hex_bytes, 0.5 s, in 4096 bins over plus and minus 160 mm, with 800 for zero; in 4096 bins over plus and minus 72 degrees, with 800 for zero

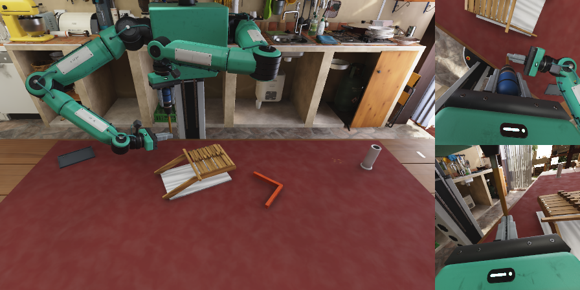R -213 586 857, 84 16 52, 53 1 -85, 2. L -204 422 861, -1 100 0, -86 -1 -52, 36. Base. Camera 700, 0 60 80, 100 -1 0

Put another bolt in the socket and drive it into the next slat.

800800800800800800FFE7FE7FD85D800800800C2D800800800
